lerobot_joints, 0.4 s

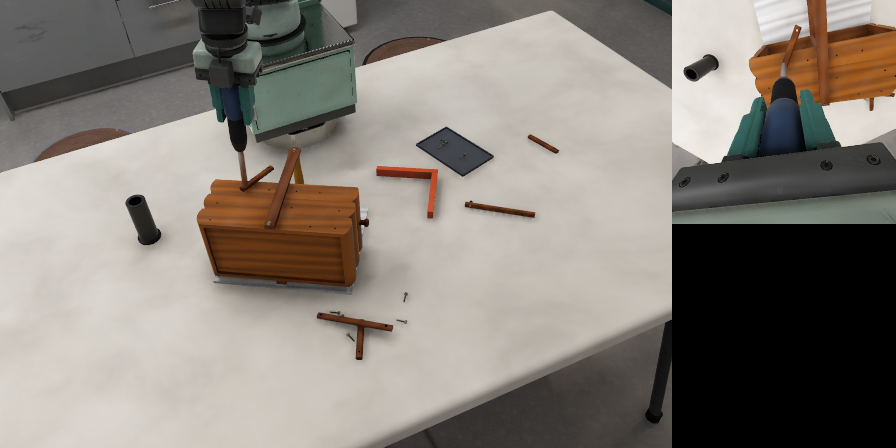R joints 12 13 -12 119 -2 48 11, 349 -195 318, -3 -7 -100, 55 83 -8, 34. Camera 1240 -337 920, -67 22 -70, 39 92 -8
{"j1.pos": 12.1, "j2.pos": 13.2, "j3.pos": -12.0, "j4.pos": 118.6, "j5.pos": -2.4, "j6.pos": 48.5, "j7.pos": 10.9, "grip.pos": 36}

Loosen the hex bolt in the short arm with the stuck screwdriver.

{"j1.pos": 12.3, "j2.pos": 13.6, "j3.pos": -11.8, "j4.pos": 119.8, "j5.pos": -2.0, "j6.pos": 45.8, "j7.pos": 10.7, "grip.pos": 0}
